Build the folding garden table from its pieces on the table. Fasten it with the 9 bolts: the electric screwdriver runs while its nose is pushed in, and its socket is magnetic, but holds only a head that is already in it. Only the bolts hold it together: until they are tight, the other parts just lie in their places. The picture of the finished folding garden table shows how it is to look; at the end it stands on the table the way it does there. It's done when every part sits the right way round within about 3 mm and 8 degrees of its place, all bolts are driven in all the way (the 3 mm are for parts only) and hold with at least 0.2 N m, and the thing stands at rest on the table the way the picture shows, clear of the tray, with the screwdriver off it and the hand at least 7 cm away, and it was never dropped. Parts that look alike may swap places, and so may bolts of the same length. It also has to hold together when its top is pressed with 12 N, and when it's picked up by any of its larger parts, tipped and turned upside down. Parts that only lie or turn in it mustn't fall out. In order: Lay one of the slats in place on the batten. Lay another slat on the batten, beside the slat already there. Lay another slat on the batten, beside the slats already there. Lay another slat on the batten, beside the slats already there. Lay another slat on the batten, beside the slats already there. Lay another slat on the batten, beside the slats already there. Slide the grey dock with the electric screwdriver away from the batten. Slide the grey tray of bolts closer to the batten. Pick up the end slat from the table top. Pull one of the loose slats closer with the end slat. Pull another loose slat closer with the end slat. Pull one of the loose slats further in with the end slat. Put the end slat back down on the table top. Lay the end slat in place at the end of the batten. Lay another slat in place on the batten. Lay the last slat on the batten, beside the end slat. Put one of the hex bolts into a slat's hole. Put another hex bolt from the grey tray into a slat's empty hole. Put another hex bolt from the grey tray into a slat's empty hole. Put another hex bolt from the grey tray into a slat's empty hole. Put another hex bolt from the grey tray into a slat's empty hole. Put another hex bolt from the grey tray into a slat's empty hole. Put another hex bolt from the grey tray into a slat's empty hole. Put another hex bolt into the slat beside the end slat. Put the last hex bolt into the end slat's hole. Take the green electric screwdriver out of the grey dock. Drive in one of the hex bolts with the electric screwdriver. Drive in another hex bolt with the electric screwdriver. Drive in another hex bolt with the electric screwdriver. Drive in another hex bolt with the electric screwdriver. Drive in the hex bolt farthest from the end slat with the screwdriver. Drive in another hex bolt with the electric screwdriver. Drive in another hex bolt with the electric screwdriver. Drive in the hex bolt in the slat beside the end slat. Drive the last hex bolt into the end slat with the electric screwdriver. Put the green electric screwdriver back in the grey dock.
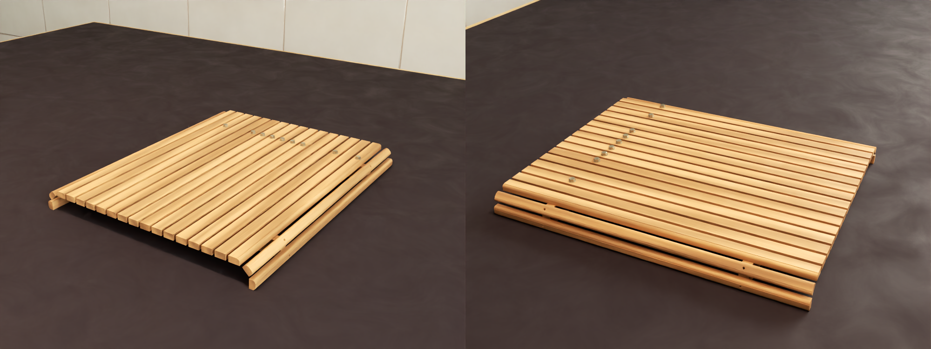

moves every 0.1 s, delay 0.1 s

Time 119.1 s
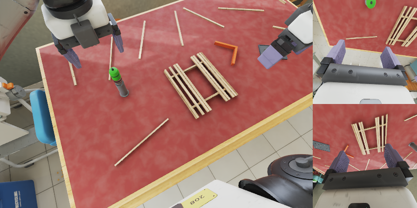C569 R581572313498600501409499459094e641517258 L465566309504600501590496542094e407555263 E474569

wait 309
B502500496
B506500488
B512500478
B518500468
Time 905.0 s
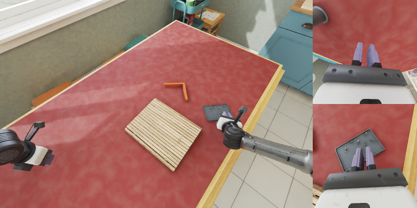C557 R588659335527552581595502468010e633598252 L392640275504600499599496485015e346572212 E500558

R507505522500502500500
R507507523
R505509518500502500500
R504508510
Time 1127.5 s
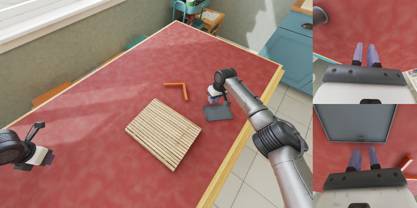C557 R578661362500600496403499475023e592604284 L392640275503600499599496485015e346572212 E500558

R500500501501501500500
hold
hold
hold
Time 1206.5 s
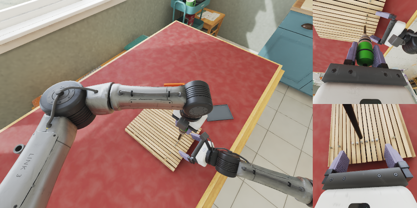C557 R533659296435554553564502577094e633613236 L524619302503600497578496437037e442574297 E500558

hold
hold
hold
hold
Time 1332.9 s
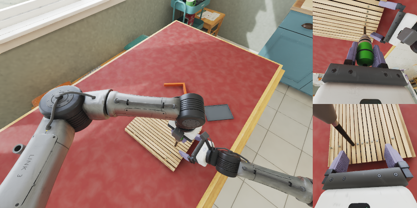C557 R533658296435554553564502577094e633612237 L520625296502600497578496437037e439579297 E500558

L499500500
L499495499
L498489498
L495486495
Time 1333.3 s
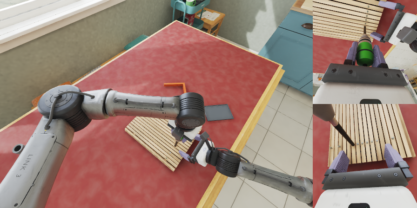C557 R533658296435554553564502577094e633612237 L520624296503600497578496437037e438578297 E500558

L489486490
L485491485
L483493483
L485494486
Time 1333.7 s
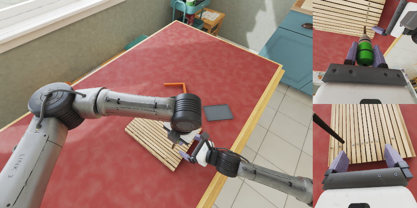C557 R533658296435554553564502577094e633612237 L515619291503600497578496437037e434576297 E500558

L491497492
hold
L500499500
hold
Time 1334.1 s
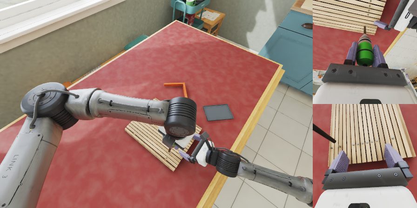C557 R533658296435554553564502577094e633612237 L512618288502600497578496437037e431576297 E500558

hold
hold
hold
hold
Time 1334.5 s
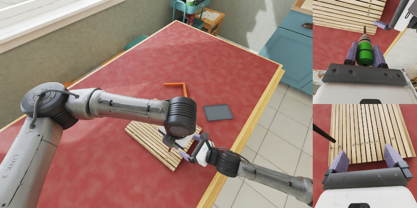C557 R533658296435554553564502577094e633612237 L512618288502600497578496437037e431575297 E500558

hold
hold
hold
hold
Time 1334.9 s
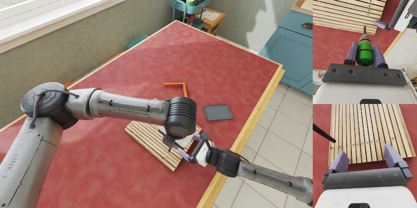C557 R533658296435554553564502577094e633612237 L512618288502600497578496437037e431575297 E500558

hold
hold
hold
hold
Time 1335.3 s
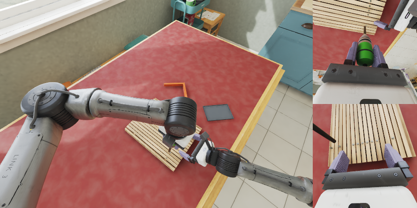C557 R533658296435554553564502577094e633612237 L512618288502600497578496437037e431575297 E500558

hold
hold
hold
hold
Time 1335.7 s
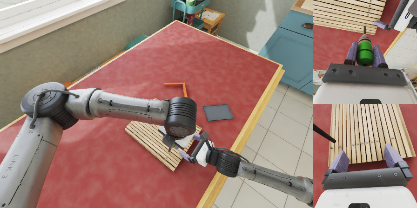C557 R533658296435554553564502577094e633612237 L512618288502600497578496437037e431575297 E500558

hold
hold
L501501500
L503505498
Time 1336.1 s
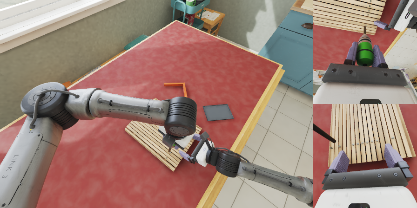C557 R533658296435554553564502577094e633612237 L512618288502600497578496437037e431575297 E500558

L504508497
L503507498
L502505500
hold
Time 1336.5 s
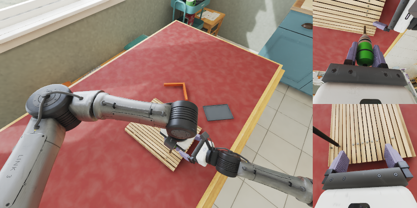C557 R533658296435554553564502577094e633612237 L513621287502600497578496437037e432577297 E500558

hold
hold
hold
hold
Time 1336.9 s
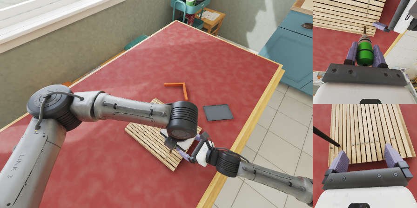C557 R533658296435554553564502577094e633612237 L513622287502600497578496437037e432578297 E500558

hold
hold
hold
hold
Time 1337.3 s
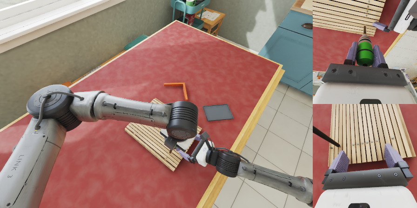C557 R533658296435554553564502577094e633612237 L513622287502600497578496437037e432578297 E500558

hold
hold
hold
hold
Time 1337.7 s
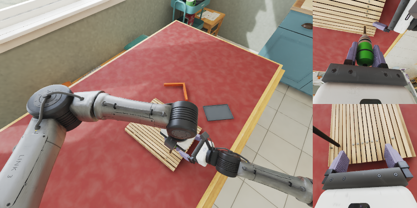C557 R533658296435554553564502577094e633612237 L513622287502600497578496437037e432578297 E500558

hold
hold
L500500499
hold
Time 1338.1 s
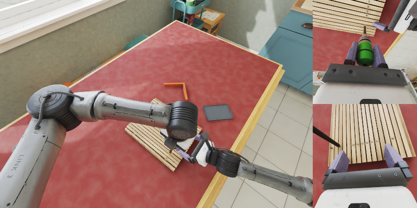C557 R533658296435554553564502577094e633612237 L513622287502600497578496437037e432578297 E500558

L500501499
L500502500
hold
L499501500
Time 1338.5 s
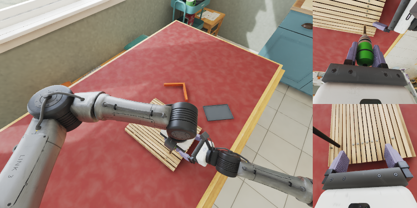C557 R533658296435554553564502577094e633612237 L513623287502600497578496437037e432578297 E500558

hold
L500499500
hold
L500499500
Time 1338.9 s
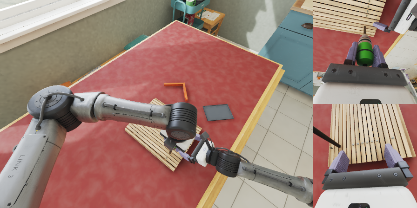C557 R533658296435554553564502577094e633612237 L513623287502600497578496437037e432578297 E500558

L500499501
hold
hold
hold
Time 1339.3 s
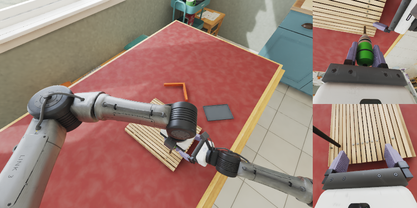C557 R533658296435554553564502577094e633612237 L513623288502600497578496437037e432578297 E500558

L500499499
hold
hold
L500500500
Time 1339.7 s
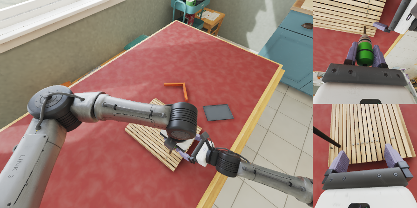C557 R533658296435554553564502577094e633612237 L513623287502600497578496437037e432578297 E500558

hold
hold
hold
hold
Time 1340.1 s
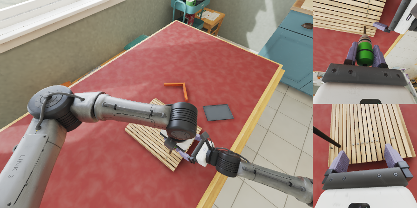C557 R533658296435554553564502577094e633612237 L513623287502600497578496437037e432578297 E500558

hold
hold
hold
hold
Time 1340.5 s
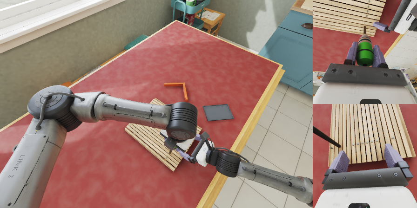C557 R533658296435554553564502577094e633612237 L513623287502600497578496437037e432578297 E500558

hold
hold
hold
hold
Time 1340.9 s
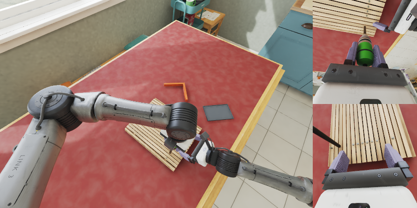C557 R533658296435554553564502577094e633612237 L513623287502600497578496437037e432578297 E500558

hold
hold
hold
hold
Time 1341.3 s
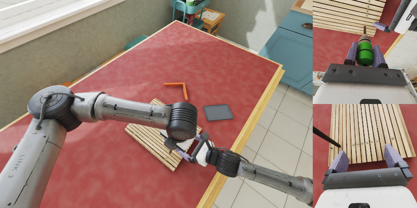C557 R533658296435554553564502577094e633612237 L513623287502600497578496437037e432578297 E500558

hold
hold
L500501500
hold
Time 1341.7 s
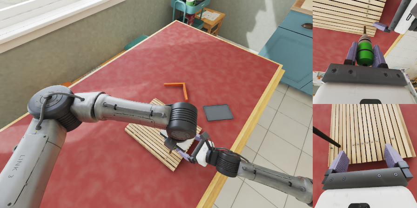C557 R533658296435554553564502577094e633612237 L513623287502600497578496437037e432578297 E500558

L500503500
hold
L500504500
L500504500
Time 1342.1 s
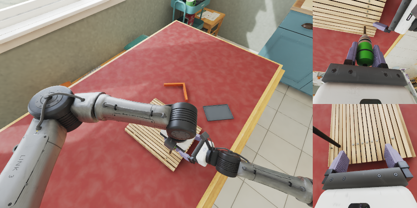C557 R533658296435554553564502577094e633612237 L513623287502600497578496437037e432579297 E500558

L500505500
hold
hold
hold
